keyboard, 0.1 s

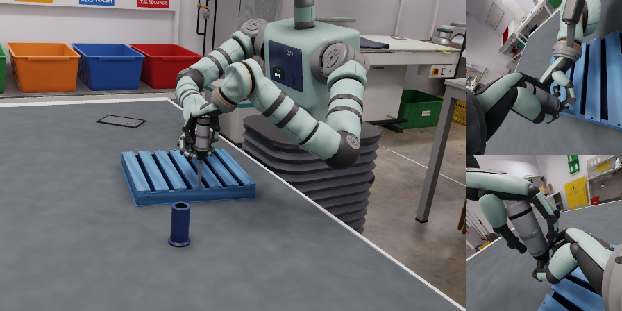R -38 448 1180, 55 40 -73, -80 -1 -60, 11, tips 14 23 90, 15 55 91, 6 38 53. L -41 408 1187, -1 100 0, 92 1 -39, 36, tips 13 -15 105, 20 -64 106, 6 -63 105. Base. Camera 567, 3 35 94, 100 -9 0

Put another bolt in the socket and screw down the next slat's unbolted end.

R> d1 f1 x11 L> s1 x1
